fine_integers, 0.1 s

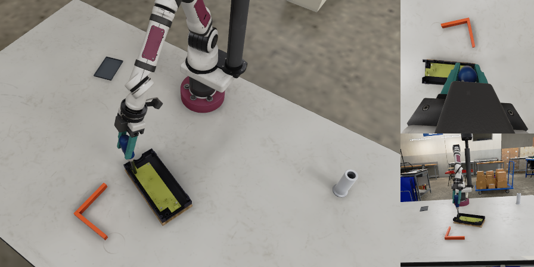R 428 12 184, 34 -12 -93, -34 -94 0, 35. Camera 766 509 1086, -47 -32 -83, -56 83 0
42757,1157,18357,29838,-5244,5498,3460

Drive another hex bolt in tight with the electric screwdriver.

42736,1152,18053,29857,-5261,5495,26
